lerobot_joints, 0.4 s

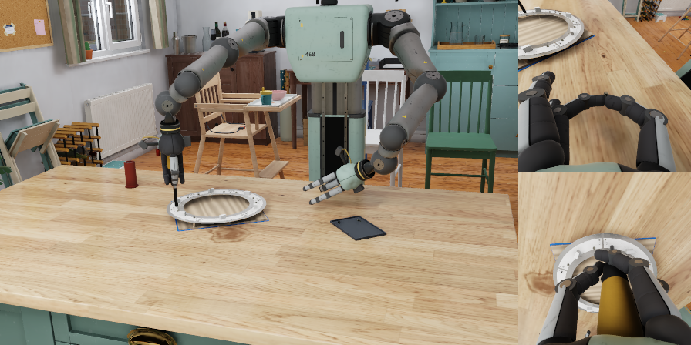R joints 87 11 -143 19 -63 48 -99, 707 -356 114, -2 -1 -100, -86 -51 2, 23, tips 0 -8 145, 23 -5 142, 0 33 148, -23 0 145. L joints 58 28 -79 54 -69 42 90, 516 64 51, -30 -82 -49, -94 34 0, 0, tips 0 9 129, 23 -78 145, 0 -5 130, -23 -78 145. Torso joints 755. Base. Camera 2227 393 622, -91 -29 -28, -29 96 -4
{"right_j1.pos": 87.0, "right_j2.pos": 10.9, "right_j3.pos": -143.5, "right_j4.pos": 19.1, "right_j5.pos": -63.2, "right_j6.pos": 48.1, "right_j7.pos": -99.0, "right_grip.pos": 18, "right_thumb_x.pos": 0.0, "right_thumb_y.pos": -7.5, "right_thumb_z.pos": 145.0, "right_index_x.pos": 23.0, "right_index_y.pos": -4.7, "right_index_z.pos": 141.5, "right_middle_x.pos": 0.0, "right_middle_y.pos": 32.9, "right_middle_z.pos": 147.5, "right_ring_x.pos": -23.0, "right_ring_y.pos": -0.4, "right_ring_z.pos": 144.9, "left_j1.pos": 58.2, "left_j2.pos": 27.8, "left_j3.pos": -79.0, "left_j4.pos": 53.8, "left_j5.pos": -69.2, "left_j6.pos": 41.6, "left_j7.pos": 89.5, "left_grip.pos": 0, "left_thumb_x.pos": 0.0, "left_thumb_y.pos": 8.9, "left_thumb_z.pos": 128.5, "left_index_x.pos": 23.0, "left_index_y.pos": -77.9, "left_index_z.pos": 145.0, "left_middle_x.pos": 0.0, "left_middle_y.pos": -5.1, "left_middle_z.pos": 130.4, "left_ring_x.pos": -23.0, "left_ring_y.pos": -78.3, "left_ring_z.pos": 145.0, "t1.pos": 754.6, "forward.pos": 0.0, "left.pos": 0.0, "turn_left.pos": 0.0}

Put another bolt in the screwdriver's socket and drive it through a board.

{"right_j1.pos": 86.5, "right_j2.pos": 10.9, "right_j3.pos": -144.2, "right_j4.pos": 19.1, "right_j5.pos": -62.8, "right_j6.pos": 49.0, "right_j7.pos": -98.2, "right_grip.pos": 5, "right_thumb_x.pos": 0.0, "right_thumb_y.pos": 19.2, "right_thumb_z.pos": 128.2, "right_index_x.pos": 23.0, "right_index_y.pos": -7.8, "right_index_z.pos": 140.3, "right_middle_x.pos": 0.0, "right_middle_y.pos": 12.2, "right_middle_z.pos": 142.6, "right_ring_x.pos": -23.0, "right_ring_y.pos": -10.5, "right_ring_z.pos": 139.5, "left_j1.pos": 58.3, "left_j2.pos": 27.8, "left_j3.pos": -79.0, "left_j4.pos": 53.8, "left_j5.pos": -69.2, "left_j6.pos": 41.5, "left_j7.pos": 89.6, "left_grip.pos": 0, "left_thumb_x.pos": 0.0, "left_thumb_y.pos": 4.0, "left_thumb_z.pos": 124.6, "left_index_x.pos": 23.0, "left_index_y.pos": -77.6, "left_index_z.pos": 145.1, "left_middle_x.pos": 0.0, "left_middle_y.pos": -0.1, "left_middle_z.pos": 128.3, "left_ring_x.pos": -23.0, "left_ring_y.pos": -78.5, "left_ring_z.pos": 145.0, "t1.pos": 754.4, "forward.pos": 0.1, "left.pos": 0.0, "turn_left.pos": 0.0}
